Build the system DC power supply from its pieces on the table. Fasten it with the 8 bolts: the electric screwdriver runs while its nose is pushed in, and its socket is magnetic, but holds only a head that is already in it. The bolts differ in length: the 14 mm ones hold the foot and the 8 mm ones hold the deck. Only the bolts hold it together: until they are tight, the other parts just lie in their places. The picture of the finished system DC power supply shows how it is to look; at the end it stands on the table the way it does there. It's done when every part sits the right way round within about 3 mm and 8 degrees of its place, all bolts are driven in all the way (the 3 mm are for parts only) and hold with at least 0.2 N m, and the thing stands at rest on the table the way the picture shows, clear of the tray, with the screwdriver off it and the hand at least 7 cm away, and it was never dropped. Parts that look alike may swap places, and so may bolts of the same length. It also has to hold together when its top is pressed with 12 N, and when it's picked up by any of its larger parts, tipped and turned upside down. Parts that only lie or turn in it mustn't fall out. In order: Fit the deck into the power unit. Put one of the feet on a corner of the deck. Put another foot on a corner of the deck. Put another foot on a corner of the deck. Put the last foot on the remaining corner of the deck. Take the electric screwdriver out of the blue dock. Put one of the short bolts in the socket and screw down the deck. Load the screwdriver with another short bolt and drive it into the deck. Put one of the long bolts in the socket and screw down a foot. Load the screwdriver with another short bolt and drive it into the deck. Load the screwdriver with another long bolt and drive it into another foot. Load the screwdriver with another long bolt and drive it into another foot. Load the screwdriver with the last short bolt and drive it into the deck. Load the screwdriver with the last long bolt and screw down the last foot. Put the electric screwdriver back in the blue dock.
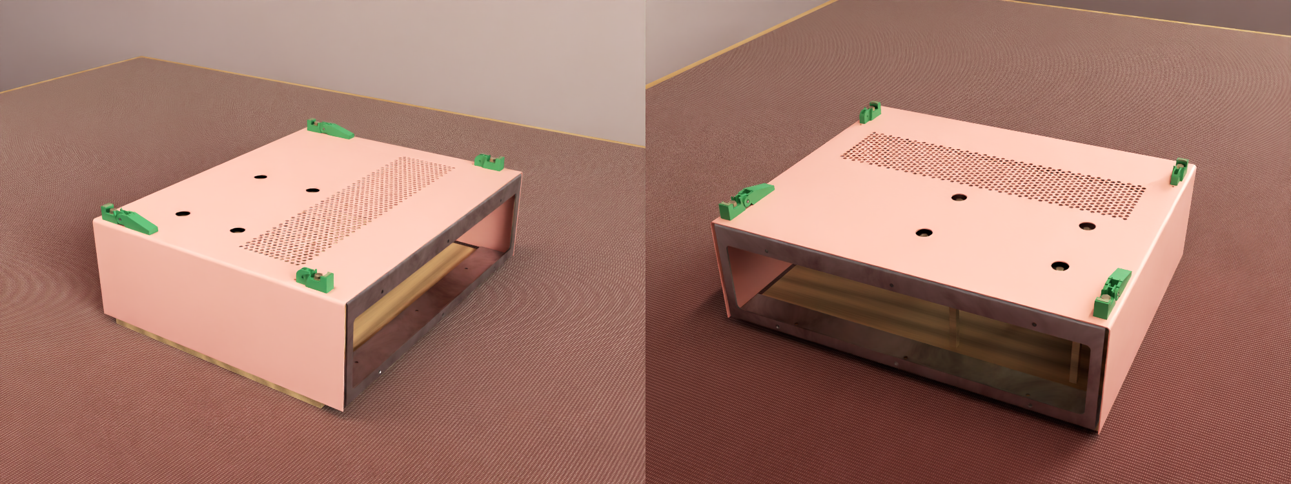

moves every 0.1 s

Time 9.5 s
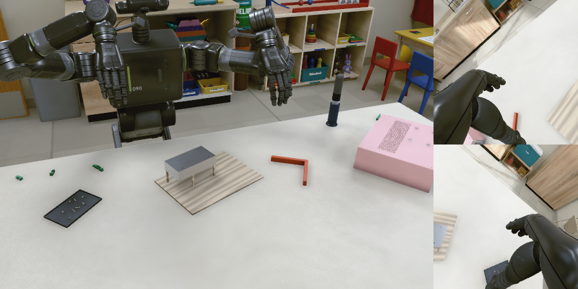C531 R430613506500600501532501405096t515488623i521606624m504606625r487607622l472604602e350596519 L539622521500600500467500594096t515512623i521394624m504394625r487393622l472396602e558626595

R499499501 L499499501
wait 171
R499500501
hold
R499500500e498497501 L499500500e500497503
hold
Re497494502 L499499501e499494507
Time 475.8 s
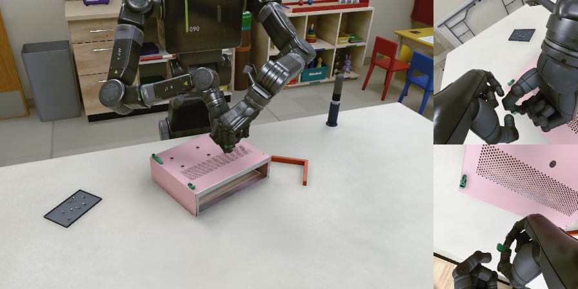C531 R511646485545523414502596527000t518538605i519554608m507544564r490542557l478541552e421631536 L509643484498599515591495541021t517478606i517428607m506456574r490459566l478461559e564602554

hold
hold
hold
hold
hold
hold
hold
hold
Ri500496498
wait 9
L500503502
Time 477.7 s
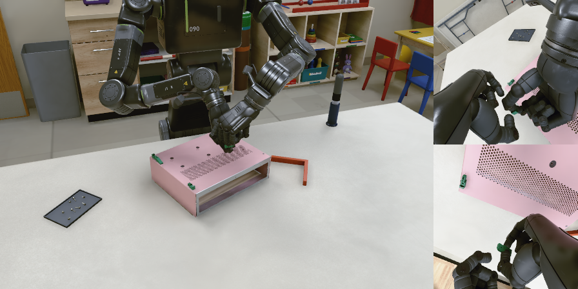C531 R511646485545523414502596527000t518538605i519554608m507544564r490542557l478541552e421631536 L509643484498599515591495541021t517478606i517428607m506456574r490459566l478461559e564602554

L500509503500499500500
L499513504
L499512504
L500508503500500499500
L500503502
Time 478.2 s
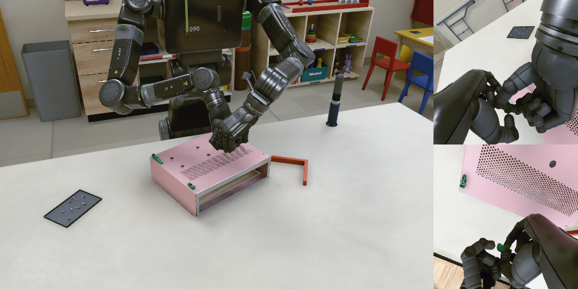C531 R511646485545523414502596527000t518538605i519554608m507544564r490542557l478541552e421631536 L509649485499599515591495541021t517478606i517428607m506456574r490459566l478461559e564605555

hold
hold
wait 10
Rt500503500
hold
hold
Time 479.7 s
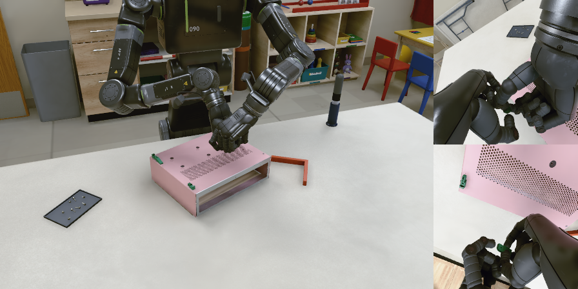C531 R511646485545523414502596527000t518537606i519554608m507544564r490542557l478541552e421631536 L509649485499599515591494541021t517478606i517428607m506456574r490459566l478461559e564605555

Ri501496497
hold
hold
Rt501503498
hold
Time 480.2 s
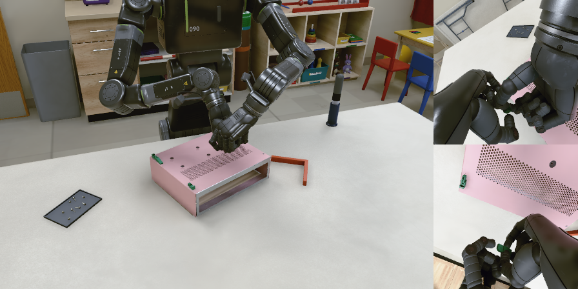C531 R511646485545523414502596527000t518537606i519554608m507544564r490542557l478541552e421631536 L509649485499599515591494541021t517478606i517428607m506456574r490459566l478461559e564605555

hold
Rt500503499
hold
hold
hold
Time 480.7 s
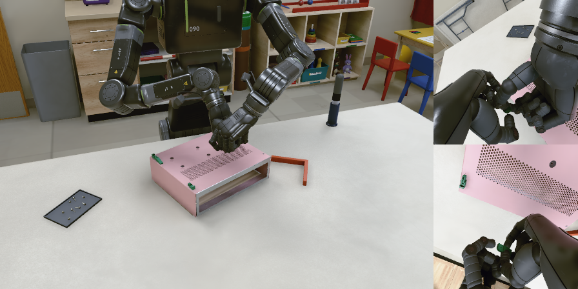C531 R511646485545523414502596527000t518537606i519554608m507544564r490542557l478541552e421631536 L509649485499599515591494541021t517478606i517428607m506456574r490459566l478461559e564605555

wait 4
Lt500495500i500505500
hold
hold
Lt500498500i500505500
hold
Li500502500
Lt500500499i500501499m500500499
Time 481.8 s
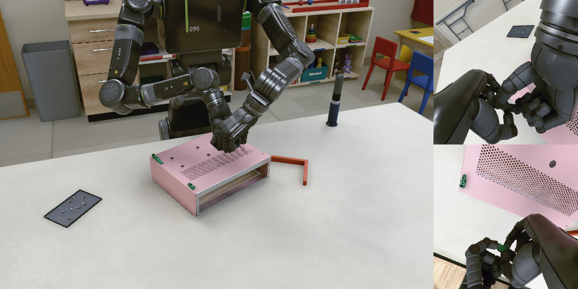C531 R511646485546523414502596527000t518537606i519554608m507544564r490542557l478541552e421631536 L509649485499599515591495541014t517474606i517434608m506456574r490459566l478461559e564605555

Lt500498499i500503499m500500497r500500497l501500497
hold
Lt501497499i501504499m500500497
Lt501497499i501505498m500500497r500500497l501500497
Lt500497499m500500497
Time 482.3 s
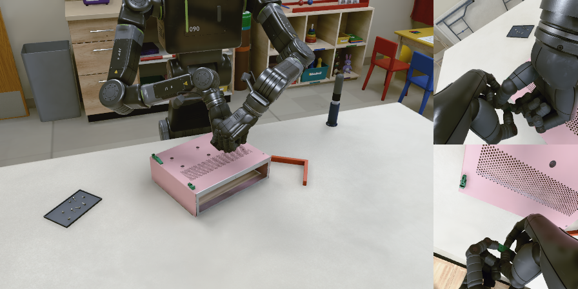C531 R511646485545523414502596527000t518537606i519554607m507544564r490542557l478541552e421631536 L509649485499599515591494541012t518473606i518435608m506456570r490459562l479461556e564605555

Rt500501499i500498499 Lm500500497r500500497
Rt501500500i500499500 Lm500500497r500500497l500499498
Rt500499500i500501500 Lm500500497
Rt500498500i500502500 Lr499499498
Rt500498500i500503500 Lm500499498l500499499
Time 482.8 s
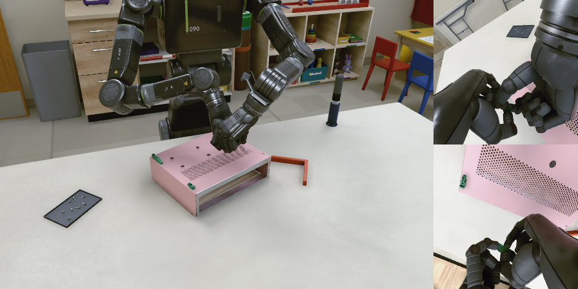C531 R511646485545523414502596527000t518536606i519555608m507544564r490542557l478541552e421631536 L509649485499599516591494541012t517472606i518435607m506456566r490459558l479460553e564605555

Rt500498500
Ri500501500 Lr500499499
Ll500499500
Rt500494501i499505500m500500502r500499502l500499501
Rt500492502i499506500m500499505r500498503l500498503
